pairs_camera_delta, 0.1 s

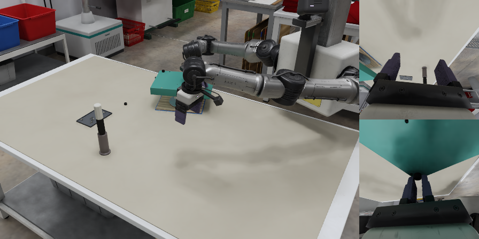R 108 -157 1644, 29 90 34, 56 -44 70, 15. L 29 -20 1229, -10 79 60, -59 44 -68, 80. Base. Camera 899, -1 -85 -53

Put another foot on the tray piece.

R: position x=+0 y=+1 z=+1 grip=+14
